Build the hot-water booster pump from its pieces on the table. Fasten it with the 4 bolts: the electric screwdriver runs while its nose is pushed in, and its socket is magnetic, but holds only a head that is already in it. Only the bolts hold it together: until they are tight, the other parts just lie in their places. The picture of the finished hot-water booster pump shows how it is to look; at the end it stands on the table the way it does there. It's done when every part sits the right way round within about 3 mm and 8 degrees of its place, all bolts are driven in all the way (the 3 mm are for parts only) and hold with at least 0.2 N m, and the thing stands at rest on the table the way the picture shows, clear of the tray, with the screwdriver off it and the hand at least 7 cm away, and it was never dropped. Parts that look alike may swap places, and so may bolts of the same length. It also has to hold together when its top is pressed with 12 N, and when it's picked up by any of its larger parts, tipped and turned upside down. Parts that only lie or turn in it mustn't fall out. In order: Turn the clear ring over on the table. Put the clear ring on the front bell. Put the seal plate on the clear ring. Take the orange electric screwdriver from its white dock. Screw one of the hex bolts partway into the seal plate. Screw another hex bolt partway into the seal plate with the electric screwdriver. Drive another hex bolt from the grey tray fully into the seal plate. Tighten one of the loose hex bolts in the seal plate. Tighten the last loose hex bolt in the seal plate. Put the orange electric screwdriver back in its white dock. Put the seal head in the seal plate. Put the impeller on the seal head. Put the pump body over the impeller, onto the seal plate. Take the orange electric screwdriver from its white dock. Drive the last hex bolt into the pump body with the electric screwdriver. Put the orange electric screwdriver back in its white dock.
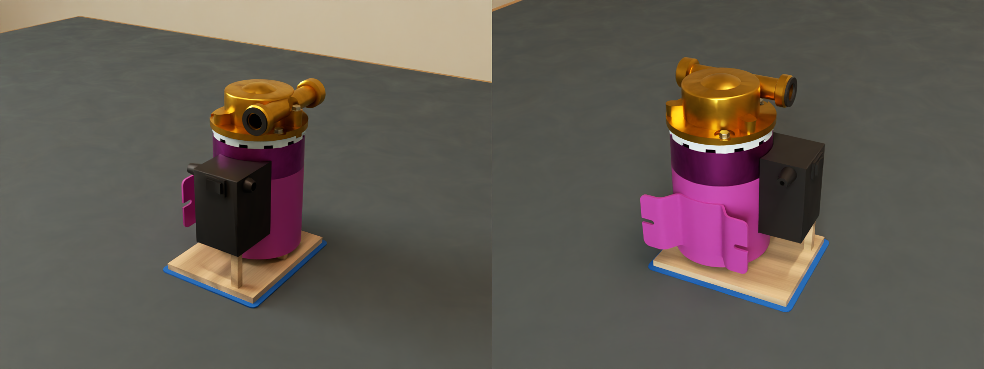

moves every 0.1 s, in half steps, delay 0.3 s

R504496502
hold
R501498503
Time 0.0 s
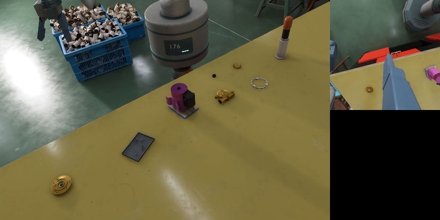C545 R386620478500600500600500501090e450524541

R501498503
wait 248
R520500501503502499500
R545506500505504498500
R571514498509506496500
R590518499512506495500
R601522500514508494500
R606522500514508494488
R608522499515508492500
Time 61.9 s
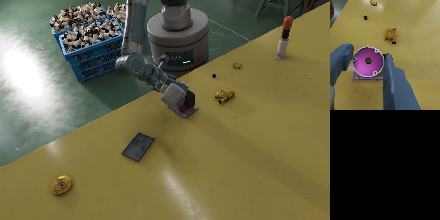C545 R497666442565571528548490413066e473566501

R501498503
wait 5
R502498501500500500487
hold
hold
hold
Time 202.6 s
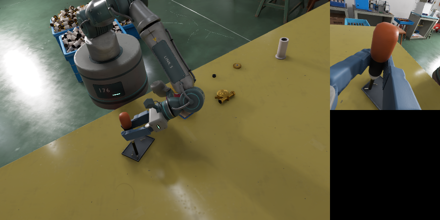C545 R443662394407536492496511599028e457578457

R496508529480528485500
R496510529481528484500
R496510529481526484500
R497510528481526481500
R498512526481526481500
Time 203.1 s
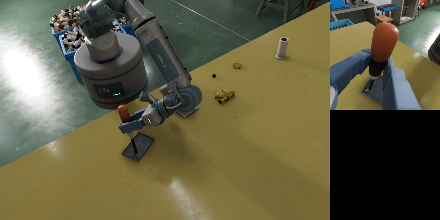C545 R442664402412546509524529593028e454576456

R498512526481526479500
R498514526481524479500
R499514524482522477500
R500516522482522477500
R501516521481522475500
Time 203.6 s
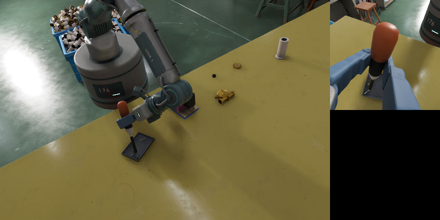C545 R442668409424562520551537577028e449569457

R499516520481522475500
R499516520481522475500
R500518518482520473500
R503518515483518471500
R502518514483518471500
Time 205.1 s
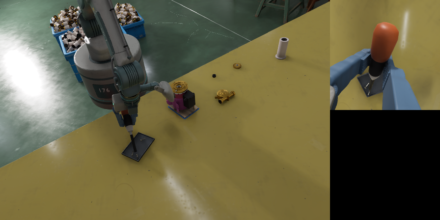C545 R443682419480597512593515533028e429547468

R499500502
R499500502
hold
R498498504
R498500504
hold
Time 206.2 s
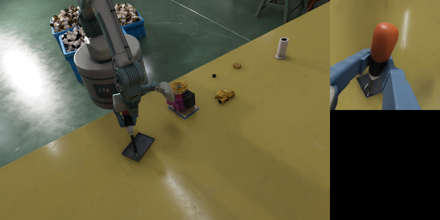C545 R443683419480597512593515534028e429548467

R499496502
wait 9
R503496499502500501500
R505496494502502501500
R506498492
R505498494500502500500
R502500496498500499500
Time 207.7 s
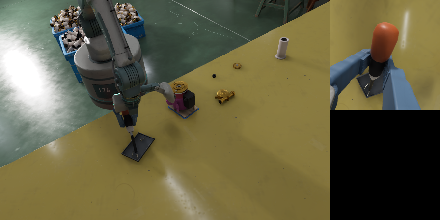C545 R443683419480597512593515534028e430548467

R501502498496500498500
R498504499496500500500
R498504499496500500500
R498504499496500498500
R498504499496500498500
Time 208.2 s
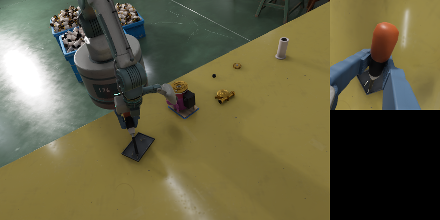C545 R445683417480598510593515532028e430549466

R498504499496500500500
R500504500496502498500
R502504501498506486500
R504504502499510475500
R504504500501512467500
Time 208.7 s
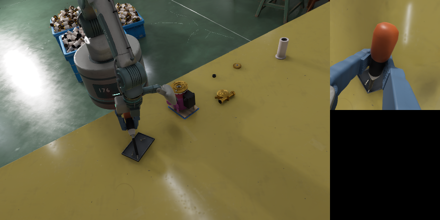C545 R445685416481598505594516531028e430548467

R506500501505514464500
R504496500507516465500
R505494498509516464500
R505492498509516464500
R505492496509516464500
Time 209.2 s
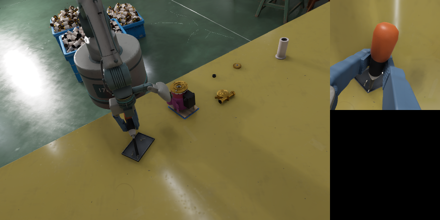C545 R446686417504600505597495523028e423546467

R505492496509514464500
R505490498509514464500
R505490498512514463500
R504490497512514463500
R502490496511516465500
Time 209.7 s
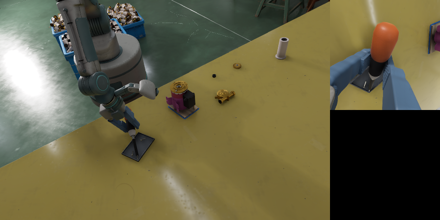C545 R448685416537593508592463509028e413547463

R502490496511516465500
R502490496509516464500
R500488496511516465500
R500488496511514465500
R500488496509514464500
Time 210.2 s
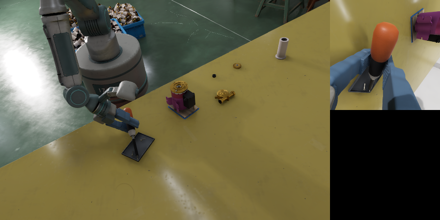C545 R449683416566575509575435494028e404552456

R500490496508514466500
R499490497508512471500
R499490502506508483500
R497490510503504495500
R496490521
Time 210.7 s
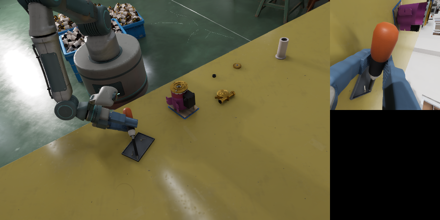C545 R449681415587549505549415480028e395561448

R495490522
R496494516
R499496506
hold
hold
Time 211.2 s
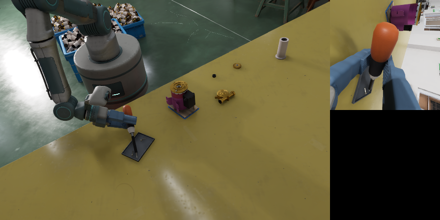C545 R448679418591542502542412476028e393562447

hold
hold
hold
hold
hold
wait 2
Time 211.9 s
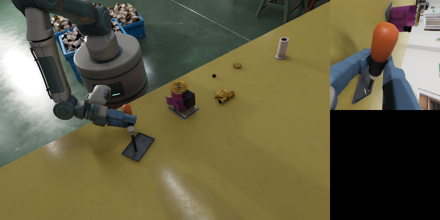C545 R448679418591542503542412476028e393562448

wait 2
R500496504
R501484512503504508500
R502468521507508517500
R508460533512512524500
R511464539515514528500
R512466542515518528500
R514464543513520527500
R517460545514524525500
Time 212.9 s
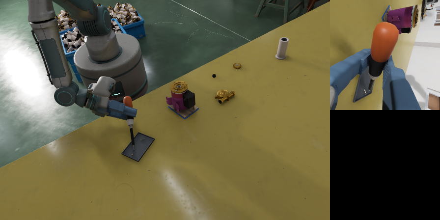C545 R449673424584554500551421466028e396552456

R524454546515526523500
R530448547515528519500
R537440546516528513500
R544436545519528503500
R551432544522526496500
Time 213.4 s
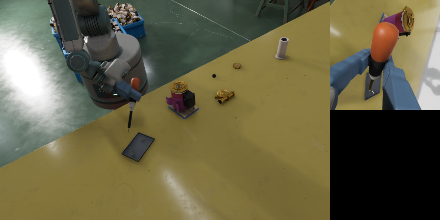C545 R454663435568573492557440444028e404534482

R551434540525522486500
R550436535528516481500
R547442526530510477500
R546446524530504477500
R544450520531500475500
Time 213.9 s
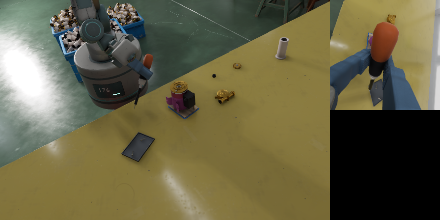C545 R467647446567573491540453421028e406525507

R543454517532498476500
R541456512532496478500
R537458510532492478500
R537460508532490481500
R537464503532490481500
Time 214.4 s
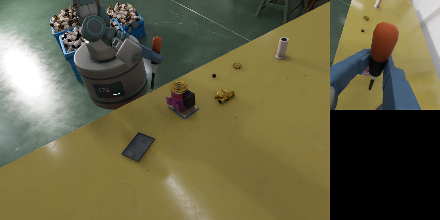C545 R480634452580559508530471409028e407525507

R537468503531488482500
R537474503531488484500
R526492502522490491500
R513510502512496495500
R503512504
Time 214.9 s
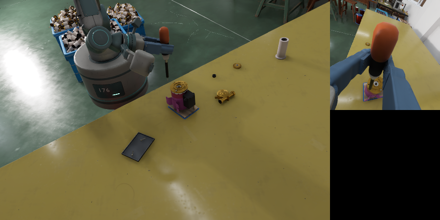C545 R490625453586539531536494407028e412529494

hold
hold
hold
hold
hold
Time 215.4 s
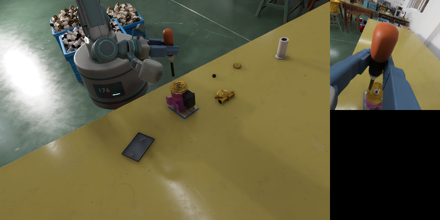C545 R493627453587533537539500408028e416533486

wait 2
R496502503
R496512503
R496516503
R498516504
R498510504
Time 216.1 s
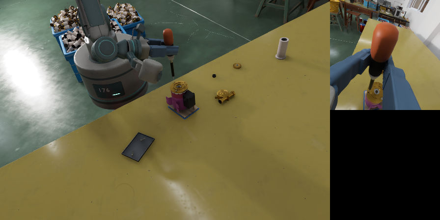C545 R493627453587534537539500408028e416533486

hold
hold
R497496501
hold
hold
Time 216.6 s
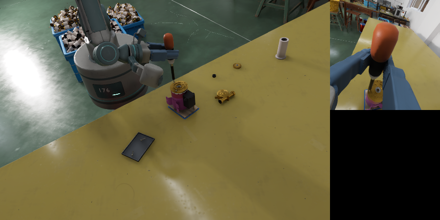C545 R493631453587534537539500408028e417534483

hold
R497498501
R497500501
R497500501
R499500502
R498500504
hold
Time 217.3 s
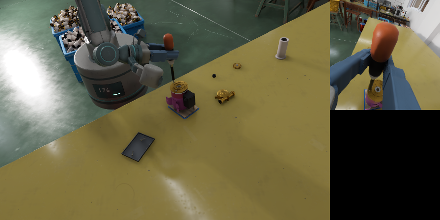C545 R493632453587534537539500408028e417535483

R496500503
R499496502
hold
hold
hold
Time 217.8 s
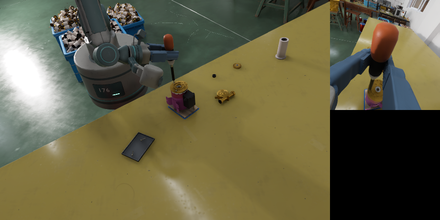C545 R493632453587533537539500408028e417535483

hold
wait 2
R495498502
hold
hold
R497498501
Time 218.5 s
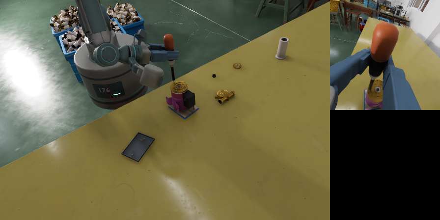C545 R493632453587534537539500408028e417535483

hold
R497498501
R496498503
R498498504
R498498504
R499498502
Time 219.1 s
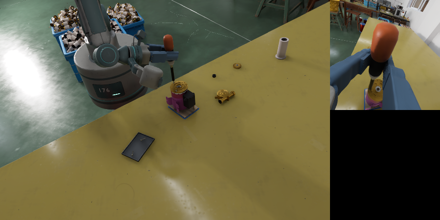C545 R493633453587534537539500408028e417535482

hold
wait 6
R499498502
R499500502
hold
R496500503
